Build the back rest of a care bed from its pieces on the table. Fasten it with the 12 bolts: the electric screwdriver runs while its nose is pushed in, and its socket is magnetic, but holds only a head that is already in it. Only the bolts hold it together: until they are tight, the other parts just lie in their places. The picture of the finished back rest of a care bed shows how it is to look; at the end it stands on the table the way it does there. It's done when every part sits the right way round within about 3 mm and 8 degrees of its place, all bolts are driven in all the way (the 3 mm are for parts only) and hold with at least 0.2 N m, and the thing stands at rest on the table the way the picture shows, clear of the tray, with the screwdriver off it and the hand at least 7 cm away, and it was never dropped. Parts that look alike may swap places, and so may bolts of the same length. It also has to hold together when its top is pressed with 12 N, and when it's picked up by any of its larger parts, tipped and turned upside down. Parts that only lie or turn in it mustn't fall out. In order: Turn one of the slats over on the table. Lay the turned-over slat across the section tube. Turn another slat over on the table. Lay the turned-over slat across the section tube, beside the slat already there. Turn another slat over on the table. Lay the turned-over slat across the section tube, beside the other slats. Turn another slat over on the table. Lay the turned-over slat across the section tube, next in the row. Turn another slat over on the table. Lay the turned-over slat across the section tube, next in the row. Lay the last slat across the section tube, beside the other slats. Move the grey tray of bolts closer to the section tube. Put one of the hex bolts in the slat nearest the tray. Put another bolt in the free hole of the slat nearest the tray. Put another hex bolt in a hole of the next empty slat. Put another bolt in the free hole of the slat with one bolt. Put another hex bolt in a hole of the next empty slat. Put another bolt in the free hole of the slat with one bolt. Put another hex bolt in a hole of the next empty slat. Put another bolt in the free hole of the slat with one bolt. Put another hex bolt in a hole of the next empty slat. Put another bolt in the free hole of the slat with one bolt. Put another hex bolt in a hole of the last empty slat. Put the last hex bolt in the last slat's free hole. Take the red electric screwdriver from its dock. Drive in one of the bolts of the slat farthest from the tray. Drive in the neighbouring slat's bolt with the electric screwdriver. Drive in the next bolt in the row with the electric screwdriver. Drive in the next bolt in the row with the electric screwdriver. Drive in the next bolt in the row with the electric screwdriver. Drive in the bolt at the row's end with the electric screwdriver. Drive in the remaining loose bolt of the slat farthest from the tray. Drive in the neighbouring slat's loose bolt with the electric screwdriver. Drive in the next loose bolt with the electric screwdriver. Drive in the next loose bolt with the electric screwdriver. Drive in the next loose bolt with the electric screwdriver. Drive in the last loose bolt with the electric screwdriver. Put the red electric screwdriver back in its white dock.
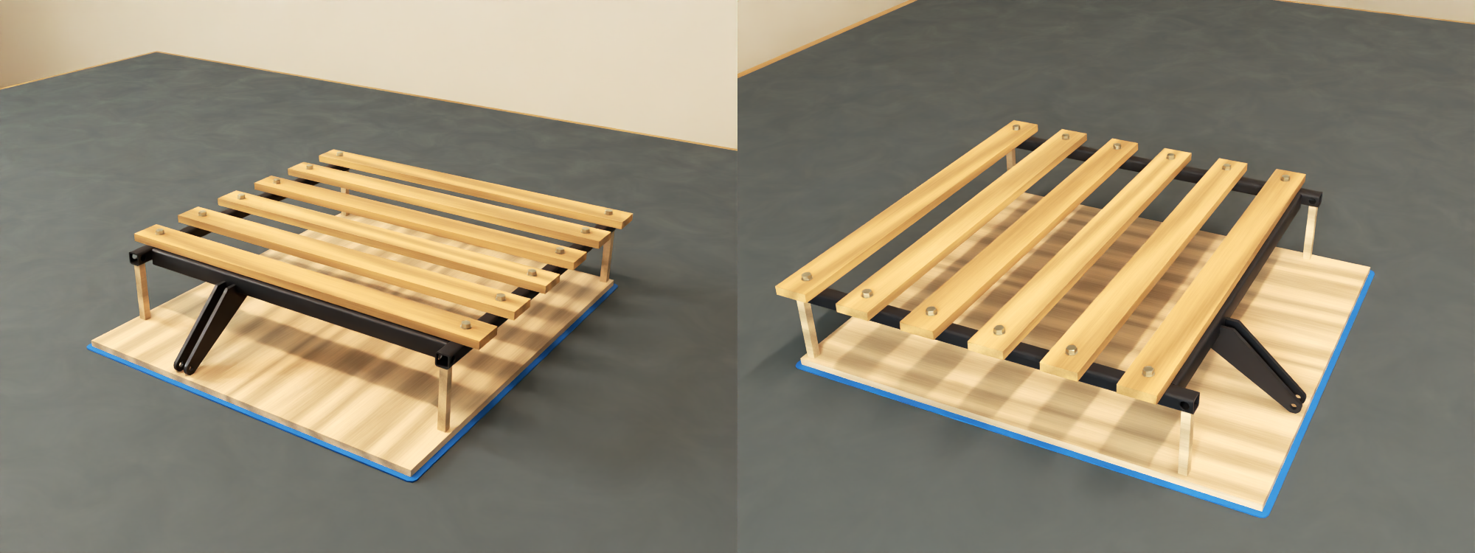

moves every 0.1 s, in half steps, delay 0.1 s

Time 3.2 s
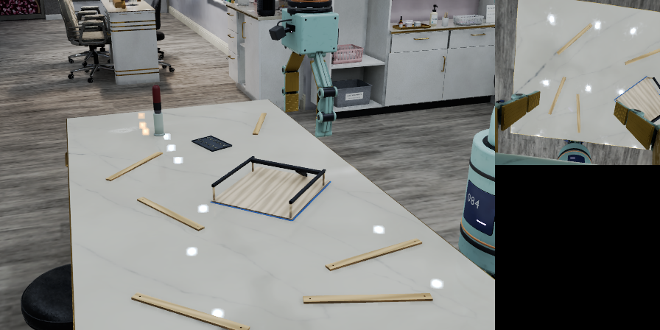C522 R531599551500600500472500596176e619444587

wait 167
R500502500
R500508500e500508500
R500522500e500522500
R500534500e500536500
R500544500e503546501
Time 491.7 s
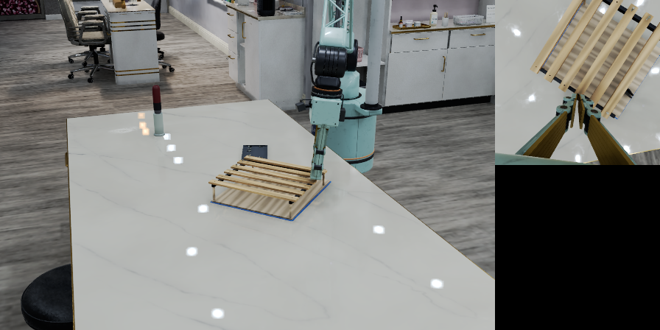C522 R550674658491600496506504600005e576524758

hold
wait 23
R499502498
R499504498
R500504500
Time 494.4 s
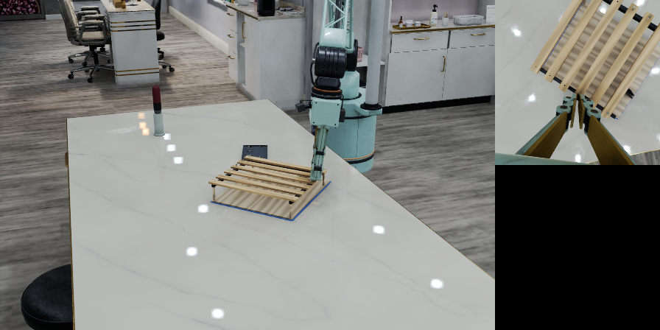C522 R550674658491600496506505600005e576524758

R500504500
hold
R500504500
hold
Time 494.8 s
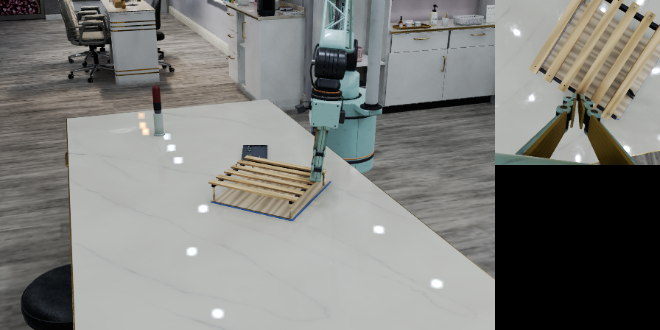C522 R550675658491600496506505600005e576525757

R500504500
hold
hold
hold
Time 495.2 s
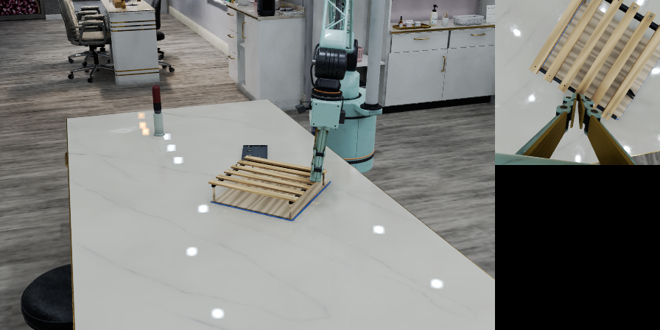C522 R550675658491599496506505600005e576525757

hold
hold
hold
hold
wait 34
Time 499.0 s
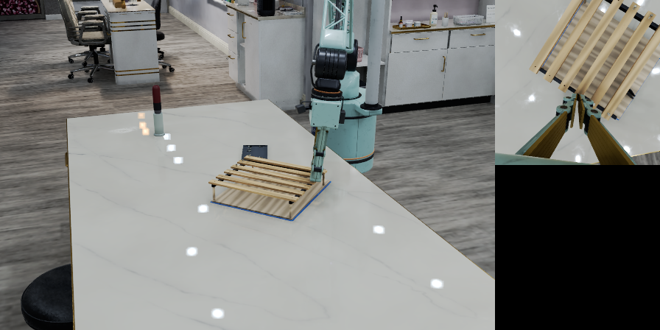C522 R550675658491599496506505600005e576525757

hold
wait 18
R500502500
R500500500500502500514
R500500500500502500505
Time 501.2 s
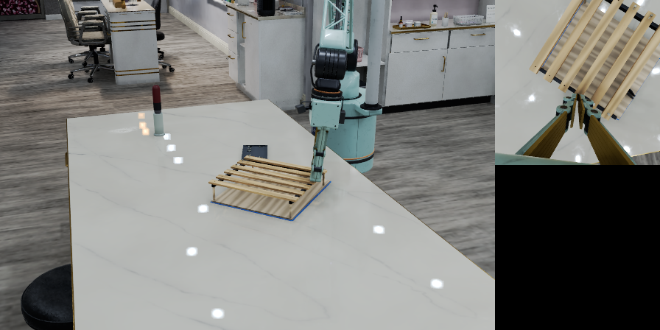C522 R550675658491599496506505600005e576525757

hold
hold
hold
hold
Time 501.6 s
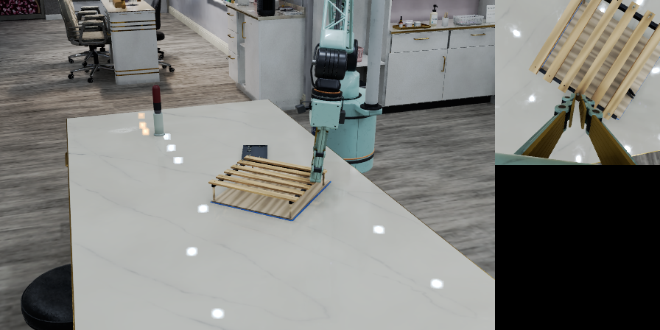C522 R550675658491599496507505600011e576525757

R500498500
R499494503
R501486506499500498500
R504474520500498491500
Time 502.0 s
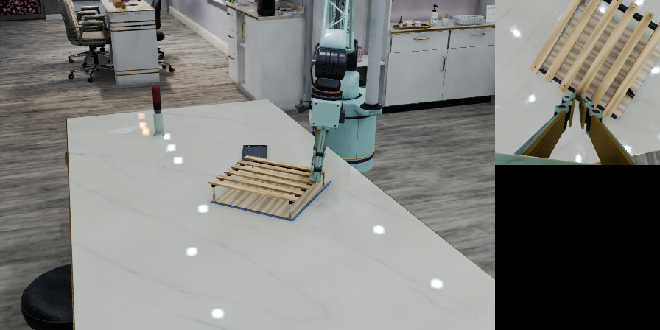C522 R550674658491599496507505600011e576524757

R507462542499498482503
R506460565497500474500
R502468583498500467500
R494478590499500462500
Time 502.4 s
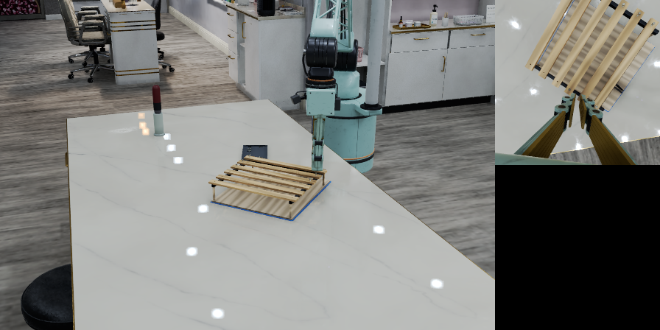C522 R552668667501600494507506600015e573516766

R486484595499500462500
R478492597499498462500
R473498597501498461500
R467506593501498461500
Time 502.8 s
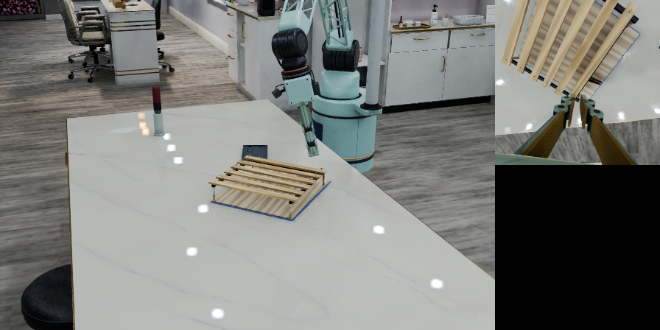C522 R549664687526596491508507599014e560507779

R464510593499498462500
R458514587499498462500
R455516584501498461500
R453522585501498461500
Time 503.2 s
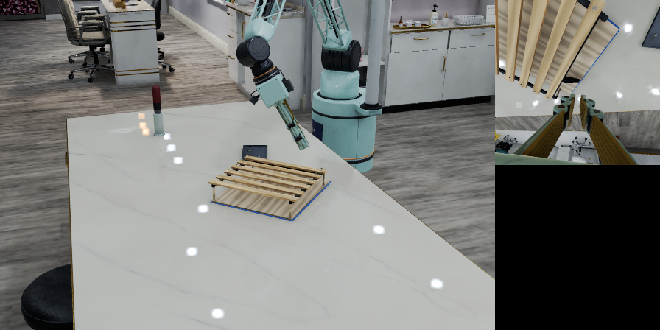C522 R542666707550586489509508599014e542509786

R453524585499498462500
R452524583498498462500
R448524581498496462500
R443530575499496462500
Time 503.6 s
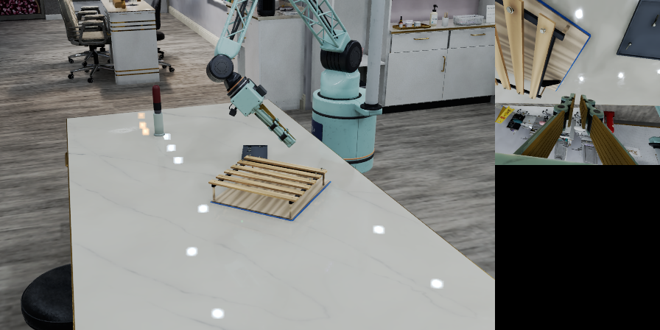C522 R532671726572569487510507599014e519519790

R437538569499496462500
R433544562498496462500
R431546554499498464500
R434550543498498467500
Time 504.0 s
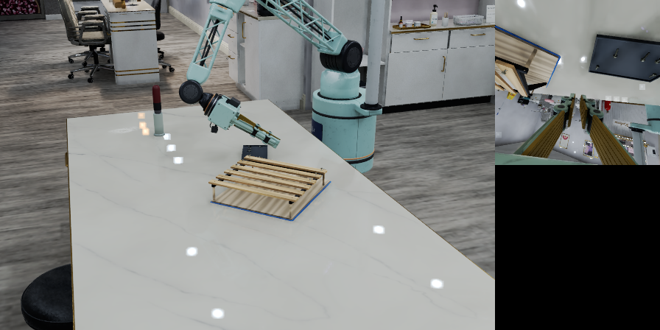C522 R518678741587547487510507599014e495540793

R441552530497498470500
R459540518497498479500
R480524509499498489500
R495508503500500496500
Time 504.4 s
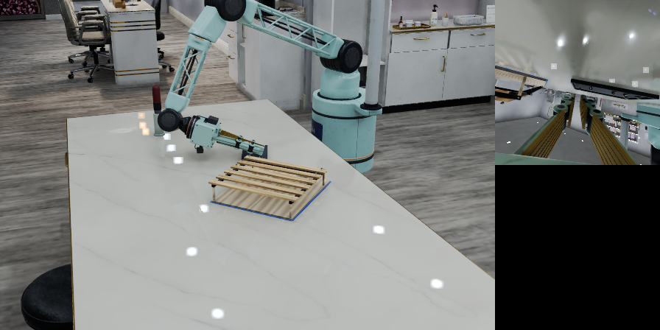C522 R506688748595528488511507599014e477564795

R498504501
hold
hold
hold
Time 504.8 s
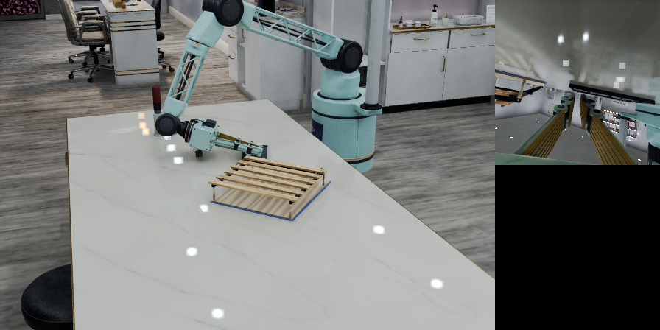C522 R505689748596526487511507599014e475567795

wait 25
R500500500500500500497
R497500499
R496502497
R498506496
R499508498
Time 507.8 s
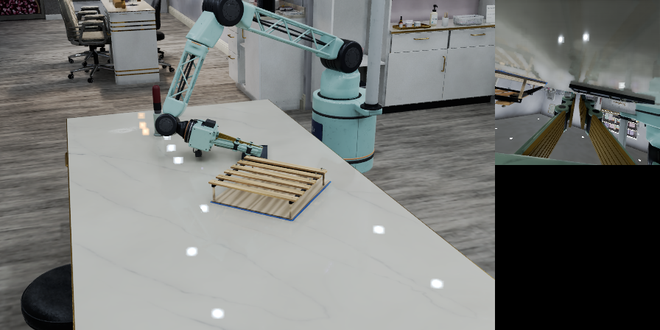C522 R504689748596526488511507599011e475567795

R500508500
R501506502
R501504502
R501504502
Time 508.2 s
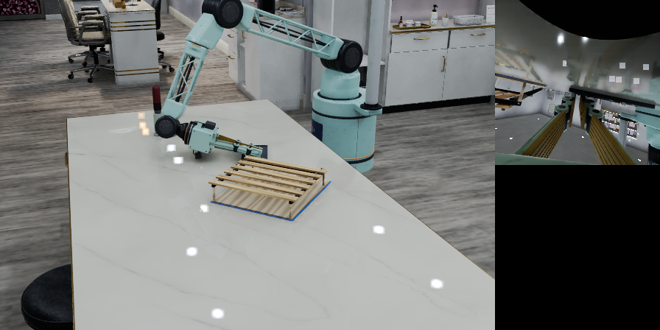C522 R504691748596525488511507599011e475569794

R500504500
R500504500
hold
hold
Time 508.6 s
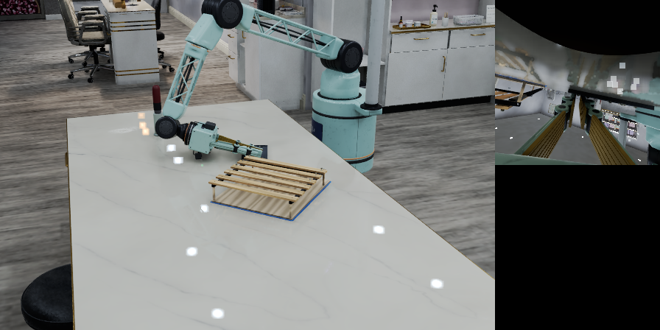C522 R504691748596525487511507599011e475569794

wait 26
R500502500501500502489
hold
hold
hold
hold
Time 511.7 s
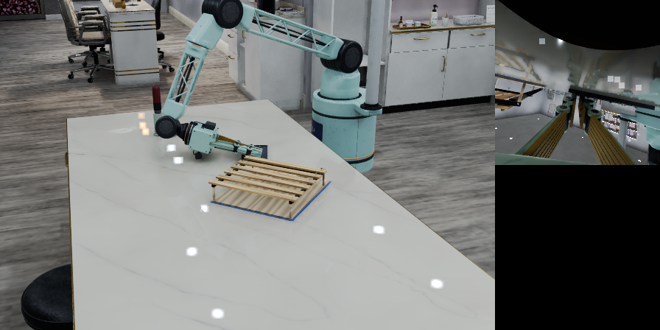C522 R504691748596526488511507599006e475569794

hold
R500500500
R499492498
R500476496501498506500
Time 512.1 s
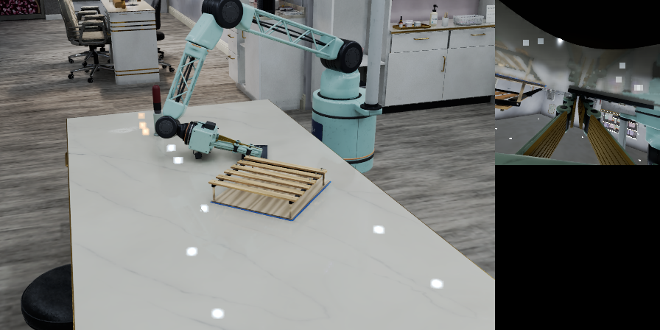C522 R504691748596526488511507599005e475569794

R499452494501494513500
R500432491503492521500
R497422486504490528500
R497418481503486530500
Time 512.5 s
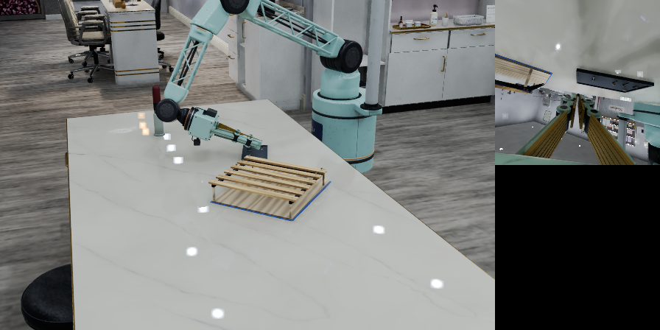C522 R504679746593537491507507600005e481556795

R493416479502486533500
R489416476502486533500
R487418473501486531500
R486424462500486530500
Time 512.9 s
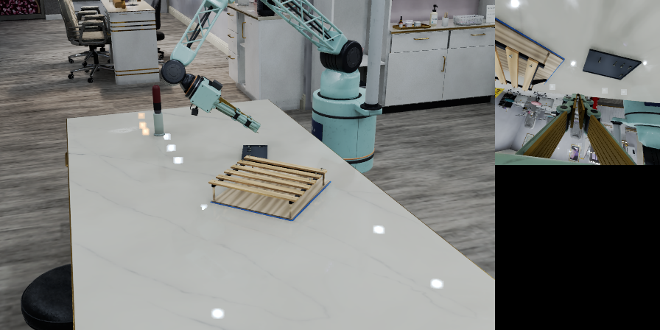C522 R502661742581559501495505600005e498533797

R486432453498486530500
R487444443498488530500
R482454434497488531500
R474466428494488531500
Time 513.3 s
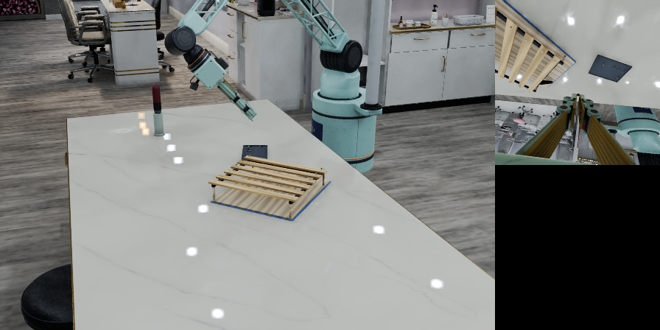C522 R499646731564576508484503599005e513520796

R472478424494488531500
R470494421492488532500
R470510421490488533500
R470522421490488533500
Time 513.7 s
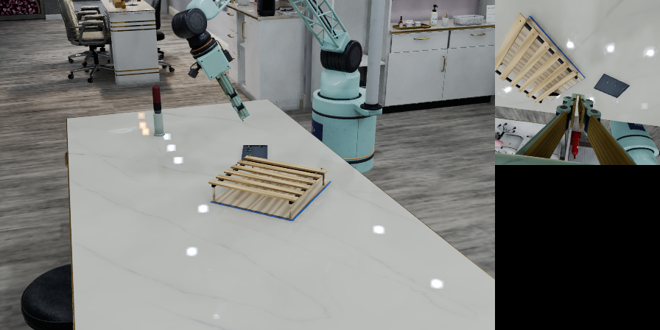C522 R492642714544589510473502596005e522518789

R474530419489488534500
R474538419489486534500
R473546426486486533500
R475552429484486534500
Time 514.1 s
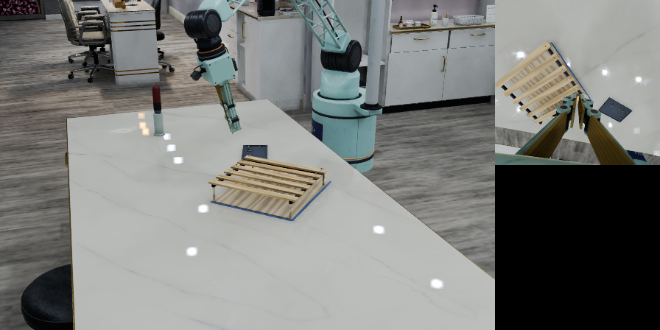C522 R486649696523597509463501593005e528522780

R477558433483488532500
R481562435483488532500
R484562445484488529500
R489550458486490524500
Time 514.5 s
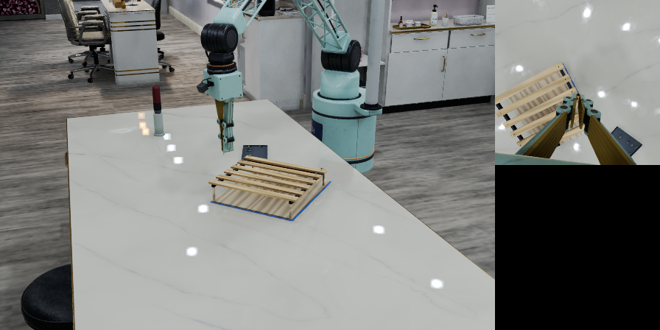C522 R481661682502600501454500589005e534525773

R492538477490494515500
R498524492495498507500
R499512498
hold
